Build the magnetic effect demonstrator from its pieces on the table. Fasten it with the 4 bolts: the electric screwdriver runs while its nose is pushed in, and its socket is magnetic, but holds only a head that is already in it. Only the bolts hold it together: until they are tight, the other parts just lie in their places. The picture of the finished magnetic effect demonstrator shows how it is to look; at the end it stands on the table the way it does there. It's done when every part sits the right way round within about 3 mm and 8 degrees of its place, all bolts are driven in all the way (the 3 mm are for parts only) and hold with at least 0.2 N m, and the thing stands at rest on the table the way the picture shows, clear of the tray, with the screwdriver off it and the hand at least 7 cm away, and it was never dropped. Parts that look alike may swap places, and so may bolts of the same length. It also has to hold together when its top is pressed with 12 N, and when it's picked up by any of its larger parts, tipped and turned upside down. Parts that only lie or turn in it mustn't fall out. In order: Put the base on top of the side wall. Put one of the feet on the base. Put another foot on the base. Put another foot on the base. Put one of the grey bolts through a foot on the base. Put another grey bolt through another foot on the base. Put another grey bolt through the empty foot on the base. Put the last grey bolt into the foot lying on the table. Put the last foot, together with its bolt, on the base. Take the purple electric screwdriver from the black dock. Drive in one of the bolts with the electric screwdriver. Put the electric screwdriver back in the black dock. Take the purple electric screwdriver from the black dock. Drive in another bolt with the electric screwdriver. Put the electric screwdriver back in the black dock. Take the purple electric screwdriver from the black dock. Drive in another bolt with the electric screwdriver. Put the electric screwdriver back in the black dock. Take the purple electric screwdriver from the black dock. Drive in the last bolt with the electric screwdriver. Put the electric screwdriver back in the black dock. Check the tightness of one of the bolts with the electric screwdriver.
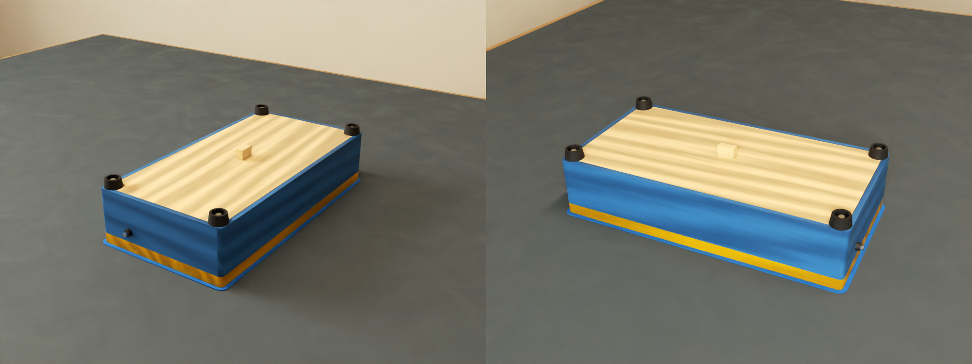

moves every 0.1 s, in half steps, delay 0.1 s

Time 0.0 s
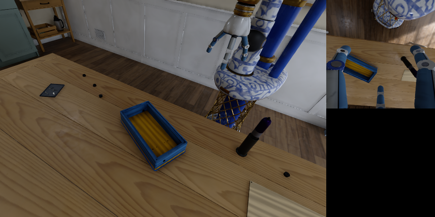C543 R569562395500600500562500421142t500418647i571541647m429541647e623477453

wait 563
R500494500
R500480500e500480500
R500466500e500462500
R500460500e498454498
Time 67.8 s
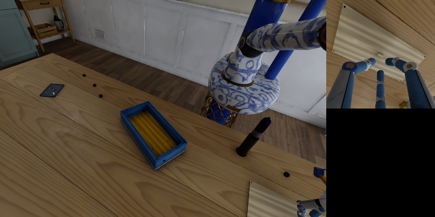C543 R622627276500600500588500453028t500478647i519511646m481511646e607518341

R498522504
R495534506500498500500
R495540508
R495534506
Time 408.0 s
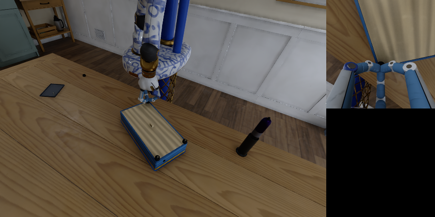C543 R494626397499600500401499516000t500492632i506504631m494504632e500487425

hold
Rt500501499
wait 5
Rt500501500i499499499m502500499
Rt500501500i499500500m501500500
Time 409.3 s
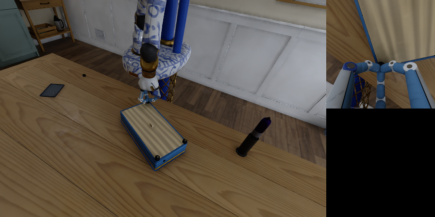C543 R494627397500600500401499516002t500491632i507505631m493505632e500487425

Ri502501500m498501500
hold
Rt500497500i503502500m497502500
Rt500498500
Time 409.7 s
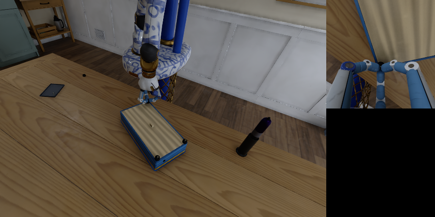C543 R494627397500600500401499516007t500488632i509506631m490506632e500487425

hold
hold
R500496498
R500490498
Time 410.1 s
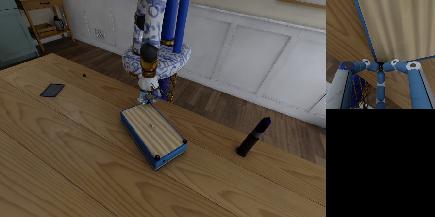C543 R494626396500600500401499516011t500487632i511507631m488507632e500487425

R500482500i500500501
R500476502t500499501i501500501m499500501
R500476500
R500482500
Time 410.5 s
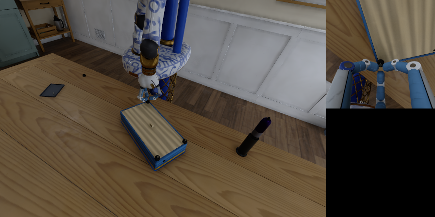C543 R494622396500600500401500516012t500486632i512507632m488507632e500485429

R500488498
R500494500
hold
hold
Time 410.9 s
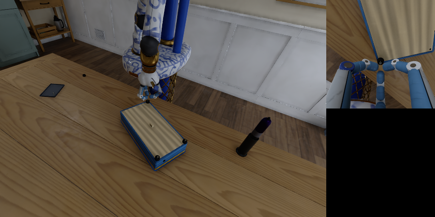C543 R494620396499600500401499516012t500486632i512507632m488507632e501484430

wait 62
R494500499
R478500500500498500500
R453500503
R429500505500496500500
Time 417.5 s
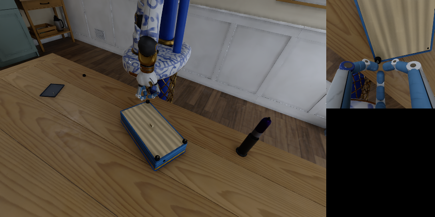C543 R489620397500600500401499515012t500486632i512507632m488507632e497484430

R411500507500494500500
R399502508500494500500
R392502511500494500500
R392502515500494500500
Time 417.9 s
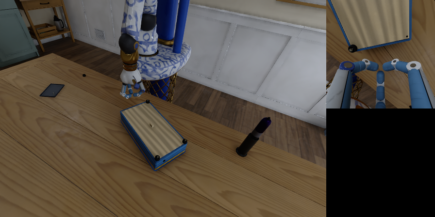C543 R469621399500600500401500511012t500486632i512507632m488507632e484483428

R395500519500494502500
R395500521500494502500
R399500522500494502500
R399502520500494500500
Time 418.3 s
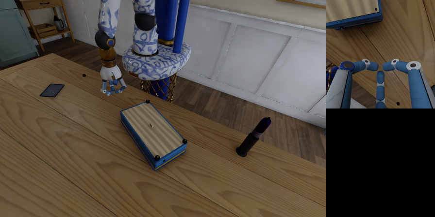C543 R447621403500600500400500506012t500486632i512507632m488507632e470484429

R398500518500494500500
R393496519500496502500
R393494519500496502500
R393496519500494502500
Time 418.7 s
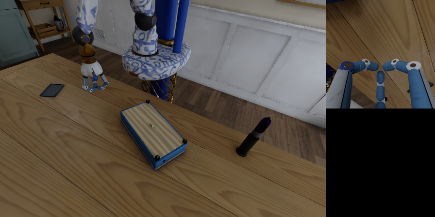C543 R425620407500600500400500502012t500486632i512507632m488507632e457487431

R396500517500494502500
R397500520500494502500
R399500522500494500500
R397498520500494500500
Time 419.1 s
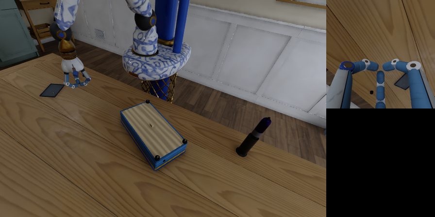C543 R402621412501600500400501497012t500486632i512507632m488507632e444492433

R397498520500494502500
R397502520500494502500
R400512518500494502500
R406530514500494502500
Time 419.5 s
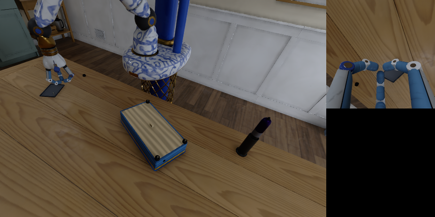C543 R381621416501600500400501493012t500486632i512507632m488507632e433499436

R420542512500494502500
R439550510
R457546508498496502500
R473536505
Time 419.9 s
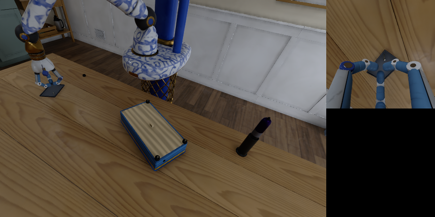C543 R367631419501600500401501490012t500486632i512507632m488507632e422511436

R486522503
R494510501
hold
hold
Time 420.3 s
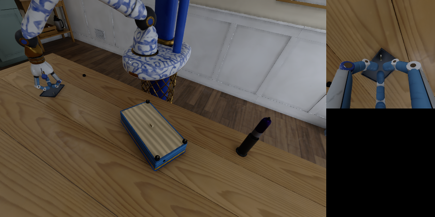C543 R365634419500600500401500489012t500486632i512507632m488507632e420514436

hold
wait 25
R500504500t500503500i498499500m502499500
R498520500t500502499i498499499m503499499
R498532500500498500500t500505497i494496496m507496496
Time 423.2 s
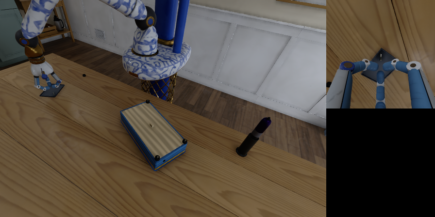C543 R365635419500600500401500489011t500487632i512507632m488507633e419515436

R500534498t500507495i490495493m510494493
R500528498t500505497i493496495m507496495
R502522498t500498503i503502503m497502503
R500516500t500497503
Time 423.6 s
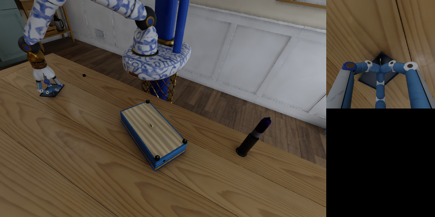C543 R364642419500600500401500488000t500492630i506503629m494503629e417519435

R496510502
R494508501
R492504503
R489502505
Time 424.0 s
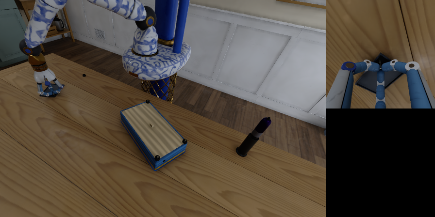C543 R364644419500600500401500488007t500489632i510506632m490505632e416521436

R489500507
R491498505
R492498503
R494496503t500497500i502501500m498501500
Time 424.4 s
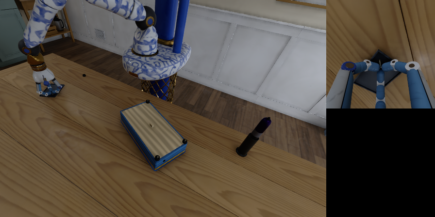C543 R362644420500600500401500488007t500489632i510506632m490506632e416522436

R498490502
R502480500
R502468498
R502462498
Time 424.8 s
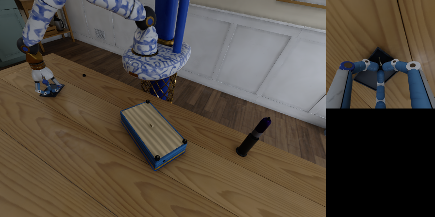C543 R361641420500600500401500488011t500486632i512507632m489506632e417519437

R502466498
R502474498
R500486500
hold
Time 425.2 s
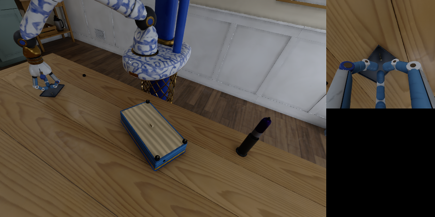C543 R362634420500600500401500488012t500486632i512507632m488507632e419516437

hold
hold
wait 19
R500502500
R500506500500496500500
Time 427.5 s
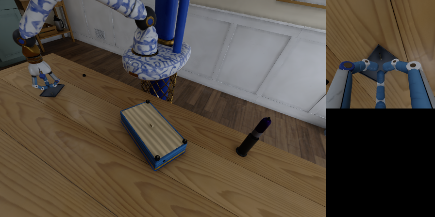C543 R361634420500600500401500488012t500486632i512507632m488507632e418516437

R500510498500492500500
R500510498500490498500
R500510498498490498500
R500512500498490500500
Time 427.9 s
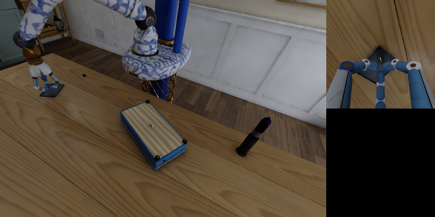C543 R361637420501600499402501482012t500486632i512507632m488507632e417518438

R500512500498490500500
R500512498498490500500
R500512498498490498500
R500510498500492498500
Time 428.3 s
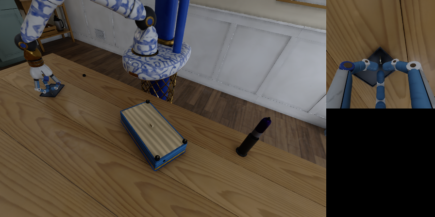C543 R362639419502600498403501474012t500486632i512507632m488507632e416519439

R500510500500492500500
R500512498498490500500
R500512500498490500500
R500510500
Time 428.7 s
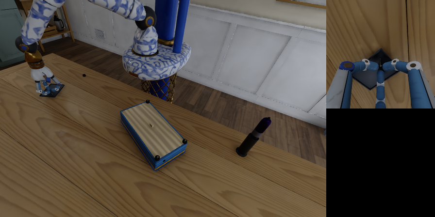C543 R361642419502600498405502468012t500486632i512507632m488507632e414521439

R500510500500498500500
R500508498
R500506500
R502506500
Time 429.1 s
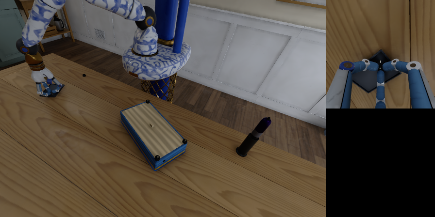C543 R361644419502600498406502467012t500486632i512507632m488507632e414523439

R502506502
hold
R500500500i500500501
Rm499501501
hold
Rm499501501
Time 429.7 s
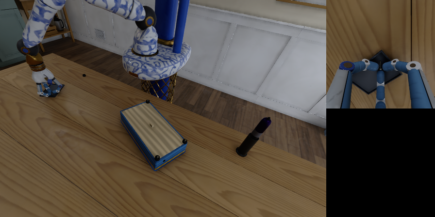C543 R362644419502600498406502467012t500486632i512507633m488507633e414523439

Ri501501501
hold
R500500500m498501501
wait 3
R500502500
R500504500t500501500i499500500m500500501
R500506500i498499499m502499499
Rt500503498i495497497m505497497
Rt500506497i492495495m508495495
hold
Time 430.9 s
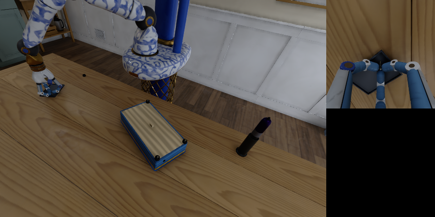C543 R362645419502600498406501467004t500489631i508504630m492505630e414523439

Rt500506497i492496495m508496495
Ri493496495
Ri493497496
Rt500505498i492496495m508496495
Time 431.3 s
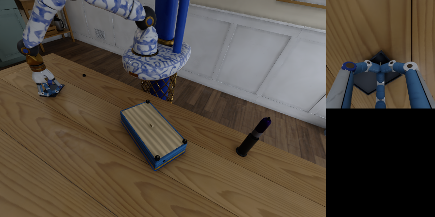C543 R362645419502600498406501467001t500491630i507504630m492504630e414523439

Rt500506497i492496494m509495494
hold
Ri491496494
hold
Rm509495493
hold
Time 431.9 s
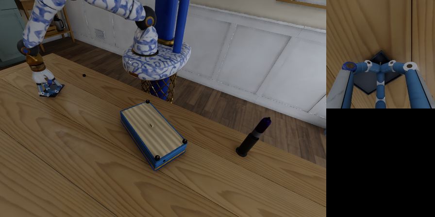C543 R362645419502600498406501467001t500491631i507504630m492504630e414523439

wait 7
Ri491497494
hold
hold
Rt500505497
hold
Rm510495493
hold
hold
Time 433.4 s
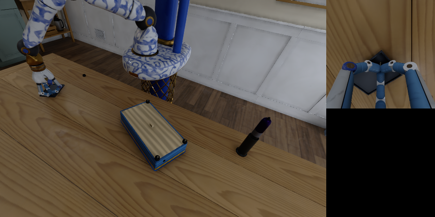C543 R362645419502600498406501467001t500491631i507504630m492504631e414523439

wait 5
Rm510495492
Ri490498493
hold
hold
Ri491497494
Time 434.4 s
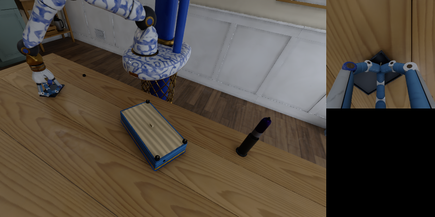C543 R362645419502600498406502467001t500491631i506505630m492504631e414523439

Ri492496494
hold
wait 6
Rm510496492
R500500500
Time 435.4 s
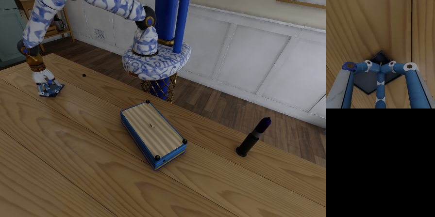C543 R362645419502600498406501467001t500491631i505505630m493504631e414523439

R502488500500500498500
R504470500502500496500
R519450496502508498500
R535436488502520500500
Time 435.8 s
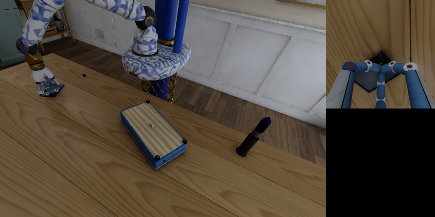C543 R362641419504600499405503468001t500491631i506505630m493505631e416519439

R550426479502528500500i493495494
R557422476502532500500
R567426473502534500500
R576434470504536500500
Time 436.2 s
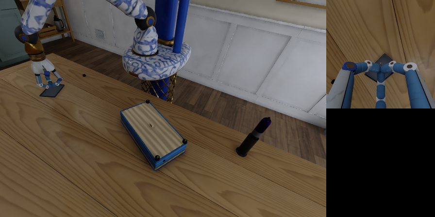C543 R373625415502600499401502488001t500491631i506505630m493505631e428503436

R582452464504538500500
R588470463502538500500
R590484465502536498500m510495491
R588492467503534492500
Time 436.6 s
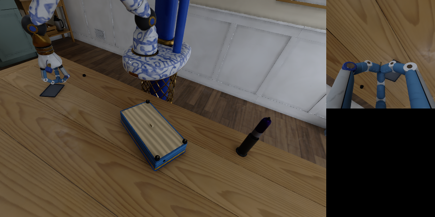C543 R391616407501600500401501516001t500491631i506505630m493505631e443494431

R567498475503528490500
R542502484503522488500
R529500489503518488500
R527500489505518488500
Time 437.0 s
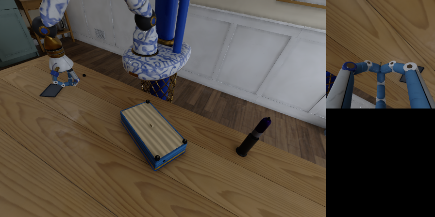C543 R404616402507600501406507535001t500491631i506505630m493505630e448493428

R525500491505516488500
R525502491505516486500
R523502492503516486500i493495495
R523500490505516488500
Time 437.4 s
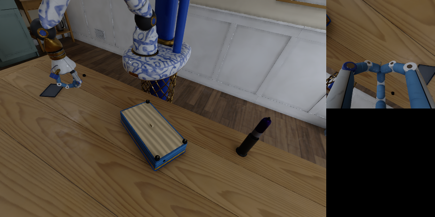C543 R410616400516599504412513546001t500491631i506505630m493505630e448495426

R521500492505516488500
R521502492505516486500
R519502492507516487500
R517500490507514487500
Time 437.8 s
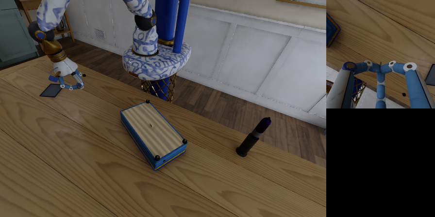C543 R415616398526597505420518557001t500491631i506505630m493505630e447497424

R519500492507514487500m510494491
R519500494507514489500
R517500494507514489500
R517500492507516487500
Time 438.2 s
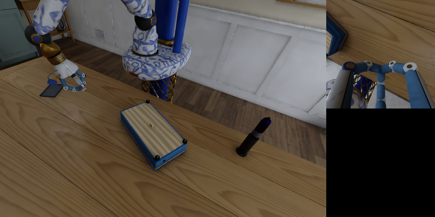C543 R419616397534594507428521566001t500491631i506505630m493505630e446500422

R523500490512520483500
R530500487516524480500
R534502485518528480500
R536502486518528480500
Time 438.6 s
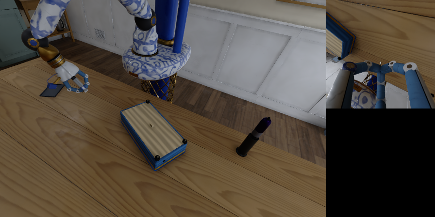C543 R425616394547588509442522579001t500491631i506505630m493505630e444505418

R536500486518526480500
R535502488520526480500
R536502486520526482500
R535502488520526482500
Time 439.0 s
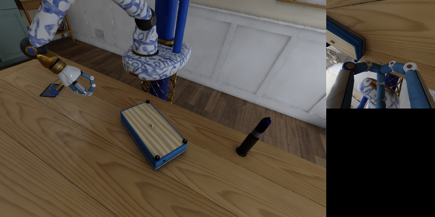C543 R433616391561579511462517591001t500491631i506505630m493505630e443510415

R536500486520526482500
R536500486520524484500
R536500486520524484500
R536500486520524484500
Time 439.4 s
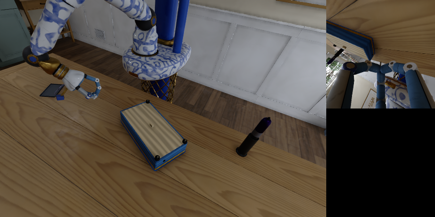C543 R441615388572569510481506598001t500491631i506505630m493505630e442514413

R533500487518524484500
R535502488518522484500i494494495
R535502488518522486500
R535502488518522486500
